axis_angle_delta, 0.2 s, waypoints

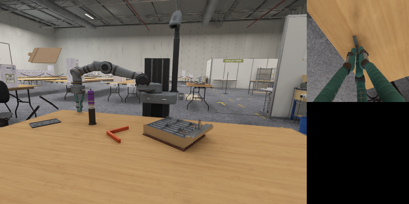R 301 -554 786, 2 1 -100, 97 25 2, 10. Base. Camera 1295 235 1086, -96 -18 -19, -19 98 2

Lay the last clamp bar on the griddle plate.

position: 0.0 0.0 2.0; rotation: 0.94 0.28 0.20 0.1; gripper: 0.0
